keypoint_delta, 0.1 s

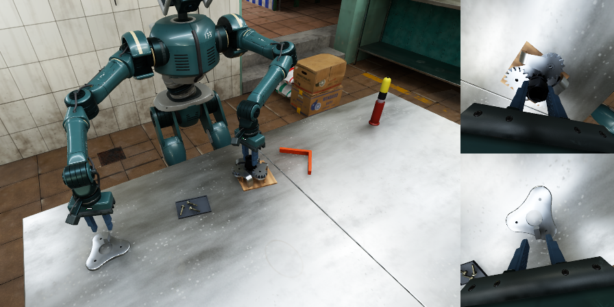R -408 733 593, 0 100 0, -99 0 -12, 34. L 54 726 886, 4 100 -2, -66 4 75, 35. Base. Camera 806, -2 62 79, 100 3 0

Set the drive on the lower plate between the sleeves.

R500500500500500500500500500 L504502497516498480470502531 B500500500
